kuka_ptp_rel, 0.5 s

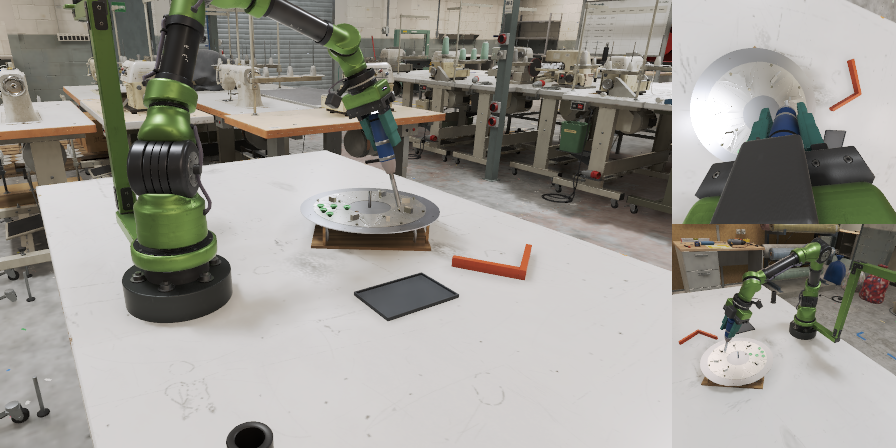R joints -56 27 -50 95 -10 56 -26, 483 80 198, 37 -22 -90, 29 -90 33, 37. Camera -172 -743 401, 51 79 -35, 84 -54 1

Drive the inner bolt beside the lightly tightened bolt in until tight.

PTP_REL {A1 0.89, A2 -0.60, A3 2.55, A4 0.64, A5 -3.01, A6 -1.04, A7 3.30}
GRIP(0.5)
